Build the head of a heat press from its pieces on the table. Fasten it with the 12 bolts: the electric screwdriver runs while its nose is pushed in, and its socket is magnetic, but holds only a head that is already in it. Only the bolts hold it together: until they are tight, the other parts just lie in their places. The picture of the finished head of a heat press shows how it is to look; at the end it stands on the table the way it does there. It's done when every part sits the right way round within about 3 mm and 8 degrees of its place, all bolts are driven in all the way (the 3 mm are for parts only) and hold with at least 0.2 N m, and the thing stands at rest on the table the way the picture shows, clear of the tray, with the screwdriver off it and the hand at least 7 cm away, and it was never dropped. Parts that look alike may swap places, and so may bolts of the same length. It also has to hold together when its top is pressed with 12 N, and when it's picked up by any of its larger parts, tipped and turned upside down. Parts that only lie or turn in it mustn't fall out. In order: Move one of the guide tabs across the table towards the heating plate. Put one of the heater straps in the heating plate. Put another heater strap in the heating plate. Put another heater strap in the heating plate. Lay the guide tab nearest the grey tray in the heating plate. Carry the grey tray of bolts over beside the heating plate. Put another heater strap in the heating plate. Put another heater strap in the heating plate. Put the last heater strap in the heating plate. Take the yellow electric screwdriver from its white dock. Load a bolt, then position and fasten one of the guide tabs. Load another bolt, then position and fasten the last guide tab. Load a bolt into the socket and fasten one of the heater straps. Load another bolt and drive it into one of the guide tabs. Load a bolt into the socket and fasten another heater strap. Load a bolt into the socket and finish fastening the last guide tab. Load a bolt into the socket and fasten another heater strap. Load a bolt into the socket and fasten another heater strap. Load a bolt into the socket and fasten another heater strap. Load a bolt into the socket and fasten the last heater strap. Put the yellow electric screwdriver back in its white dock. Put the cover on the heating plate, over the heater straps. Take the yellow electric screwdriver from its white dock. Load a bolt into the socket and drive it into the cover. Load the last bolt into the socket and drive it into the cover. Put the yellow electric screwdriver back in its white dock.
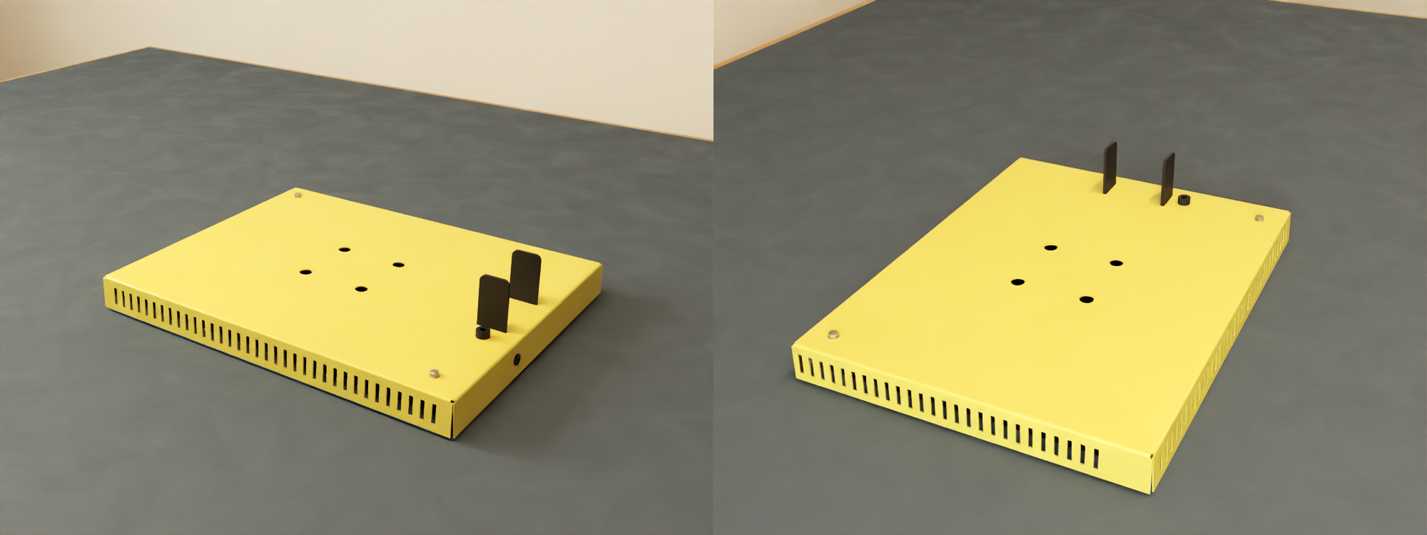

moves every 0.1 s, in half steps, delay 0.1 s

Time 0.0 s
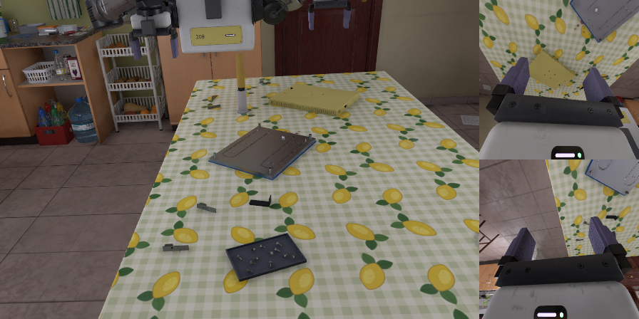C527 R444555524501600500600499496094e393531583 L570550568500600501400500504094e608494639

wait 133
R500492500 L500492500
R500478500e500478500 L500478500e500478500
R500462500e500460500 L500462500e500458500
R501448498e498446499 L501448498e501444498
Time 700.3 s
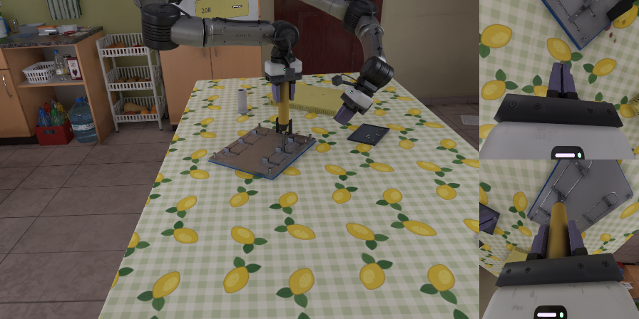C527 R531592527499600500404499473031e451534518 L574616537439579494490500600002e607550618

L457480471495500535500
R498508503 L474488484498500522500
L488494493
hold
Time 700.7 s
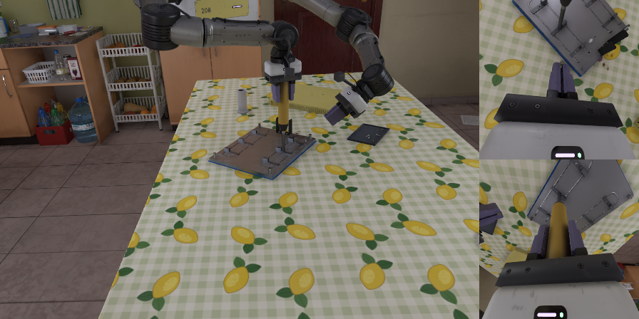C527 R531592527500600500404500473031e451534518 L566613532423563492490500599002e600557613

L499500502
hold
R499506502
hold
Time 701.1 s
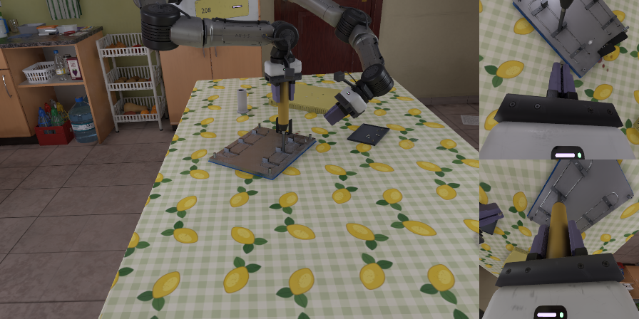C527 R531592527500600500404500473031e450534518 L565612531423563492490500599002e600557613

hold
hold
hold
hold
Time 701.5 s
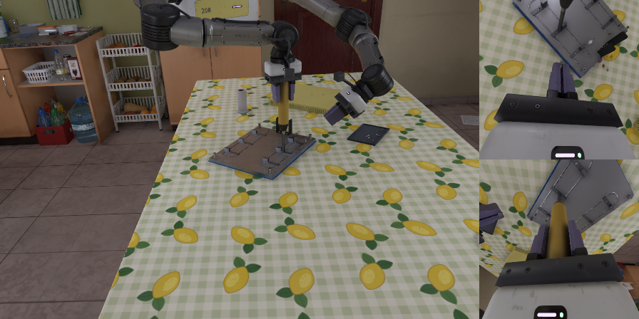C527 R531592527500600500404500473031e450534518 L565612531423563492490500599002e600557613

hold
hold
hold
hold
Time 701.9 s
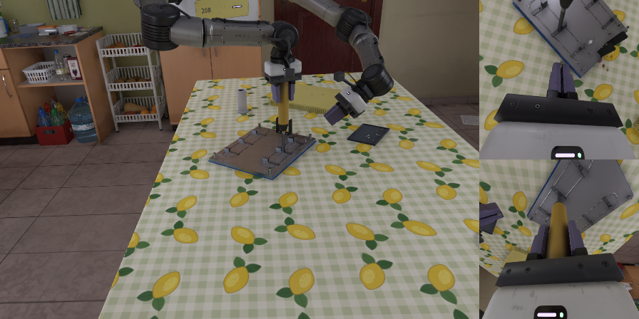C527 R531593527500600500404500472031e450534518 L565612531423563492490500599002e600557613

hold
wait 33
R499504502
hold
R501506503
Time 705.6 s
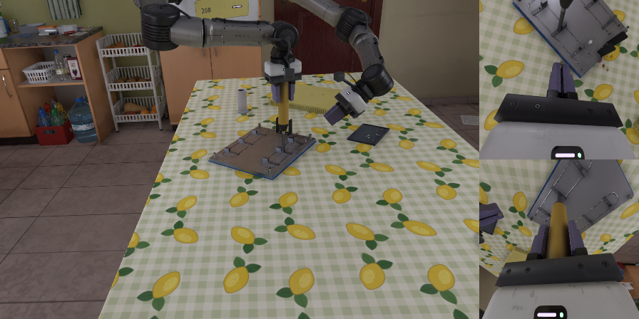C527 R531593527500600500404500473031e450534518 L565612531423563492490500599002e600557613

R500508504
hold
R497506505
hold
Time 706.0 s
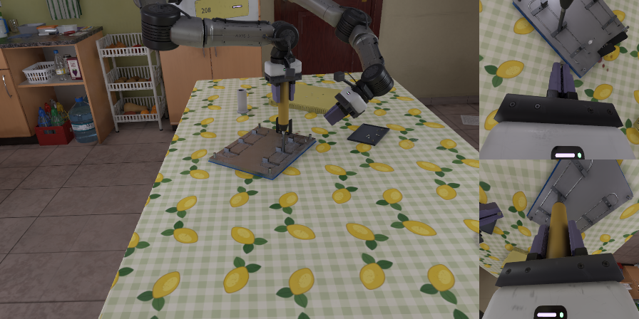C527 R531593527499600500404499472031e451534518 L565612531423563492490500599002e600557613

R496508502
R497508501
R498508499
R500508500
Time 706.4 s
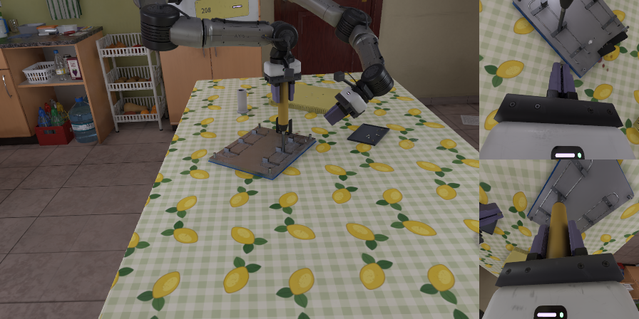C527 R530593527500600500404500473031e450534518 L565612531423563492490500599002e600557613

R501508503
R502508504
R501508505
hold
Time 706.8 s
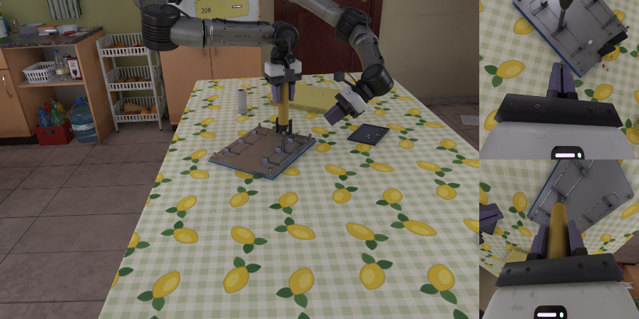C527 R531593527499600500404499473031e451534518 L565612531423563492490500599002e600557613

R498508503
hold
hold
hold
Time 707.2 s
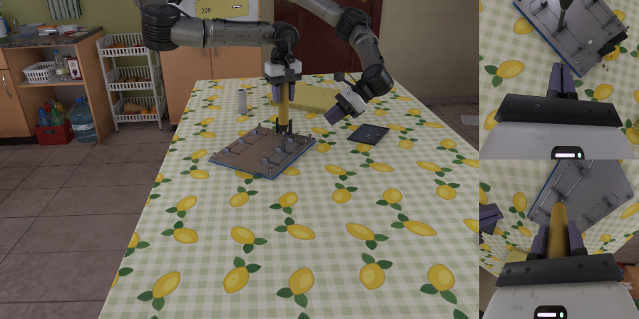C527 R531593527499600500404499473031e451534518 L565612531423563492490500599002e600557613

R499508502
hold
hold
hold
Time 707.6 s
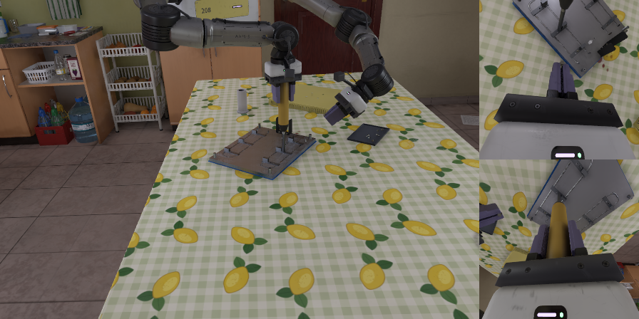C527 R531593527499600500404500473031e451534518 L565612531423563492490500599002e600557613

hold
R498508503
hold
hold
hold
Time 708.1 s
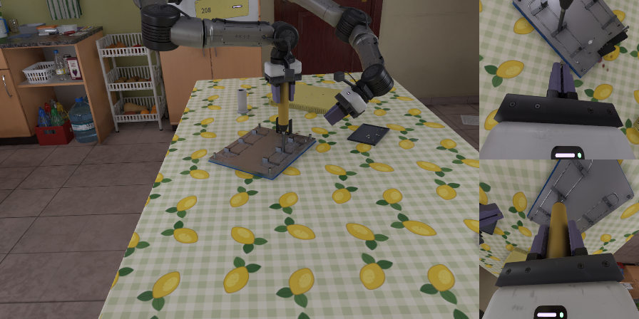C527 R531593527500600500404500473031e450535518 L565612531423563492490500599002e600557613

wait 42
R498504503
R498498503
R499486502
R501474503
R502462501
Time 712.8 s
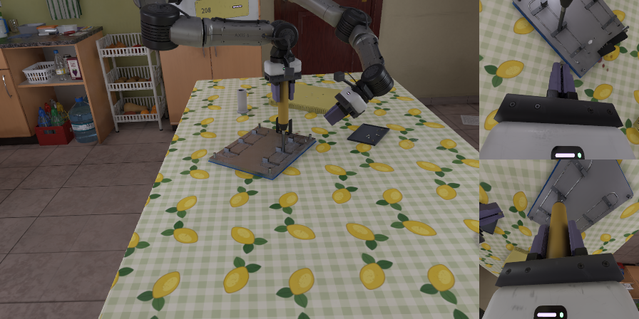C527 R530592527500600500404500473031e450534517 L565612532423563492490500599002e600557613

R505462499
R513468498
R522470502
R536462503
